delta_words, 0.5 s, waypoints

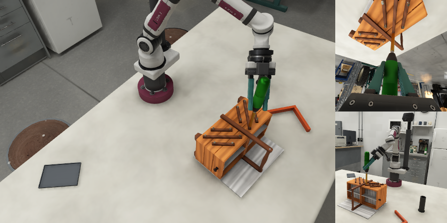R 243 638 521, -5 74 -67, 100 0 -7, 33. Camera 921, -5 78 63, 100 6 0

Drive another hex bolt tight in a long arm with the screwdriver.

R down 2 tipaway 0 close 31
